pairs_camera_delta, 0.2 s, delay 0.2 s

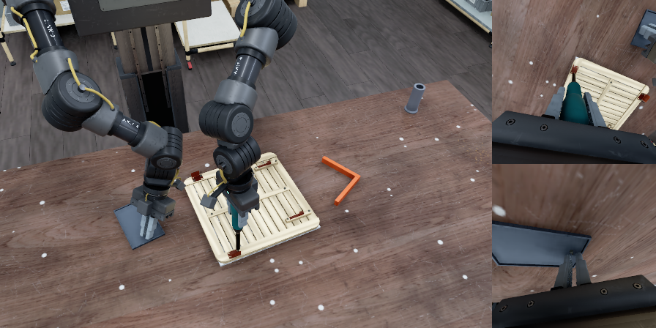R -270 187 1157, -26 89 37, 86 39 -34, 9. L -20 122 1005, -1 67 74, -54 -63 56, 34. Base. Camera 1007, 1 -67 -74

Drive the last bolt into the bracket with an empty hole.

R: position x=+0 y=+2 z=+2 rotation rx=-0.1 ry=+0.1 rz=+0.0 grip=+3 | L: position x=-1 y=+4 z=+6 rotation rx=+0.0 ry=+0.1 rz=+0.1 grip=-34 | base forward=+0 left=+0 turn_left=+0.0
